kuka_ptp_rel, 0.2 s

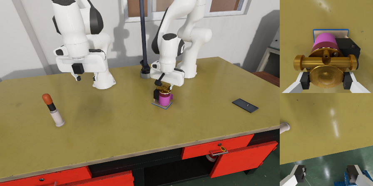R joints -131 24 132 142 -21 56 31, 498 -369 290, 0 0 -100, 26 96 0, 64. L joints 53 8 -10 142 4 30 -186, 405 34 135, 0 -1 -100, -73 -68 1, 49. Camera 1067 -222 563, -82 12 -56, 18 98 -4

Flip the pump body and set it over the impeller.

L: PTP_REL {A1 0.03, A2 -0.05, A3 0.02, A4 -0.05, A5 -0.03, A6 0.09, A7 0.08}
L: GRIP(59.4)
